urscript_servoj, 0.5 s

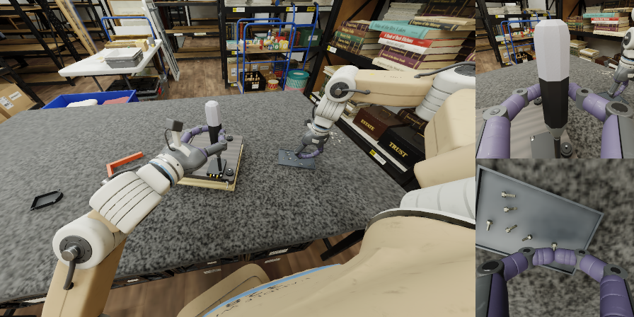R joints 114 71 -118 97 -78 1 -132, 365 -508 784, 7 -4 -100, -39 -92 1, 0, tips 0 -8 130, 0 6 130. L joints 35 -8 -42 114 -27 -53 126, 421 -152 1011, 57 -81 -12, -82 -57 1, 25, tips 0 21 145, 0 -21 146. Torso joints 381. Base. Head -29 46. Camera 105 -43 1251, 61 -34 -72, -49 -87 0
servoj([1.9867, 1.2321, -2.0646, 1.6961, -1.3561, 0.0247, -2.2969]) # right
rq_move(255) # right
set_thumb([0.000, -0.008, 0.130]) # right
set_index([0.000, 0.006, 0.130]) # right
servoj([0.6136, -0.1442, -0.7352, 1.9966, -0.4662, -0.9263, 2.2013]) # left
rq_move(204) # left
set_thumb([0.000, 0.021, 0.145]) # left
set_index([0.000, -0.021, 0.146]) # left
set_torso([0.381])
set_base([0.000, 0.000, 0.0000])
set_head([-0.5128, 0.7963])

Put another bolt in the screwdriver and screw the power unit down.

servoj([1.9949, 1.2223, -2.0476, 1.7261, -1.3705, 0.0161, -2.2758]) # right
set_thumb([0.000, -0.005, 0.129]) # right
set_index([0.000, 0.003, 0.128]) # right
servoj([0.6313, -0.1560, -0.7085, 1.9967, -0.5169, -0.9407, 2.2408]) # left
rq_move(235) # left
set_thumb([0.000, -0.008, 0.130]) # left
set_index([0.000, 0.023, 0.119]) # left
set_torso([0.388])
